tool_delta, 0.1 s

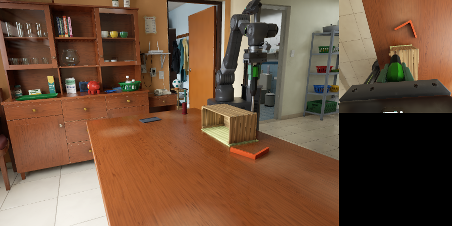R 427 100 1142, 0 100 0, -94 0 -34, 33. Base. Camera 1210, -1 23 97, 100 3 0

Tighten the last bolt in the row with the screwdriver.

R500492502500500500467 B500500500
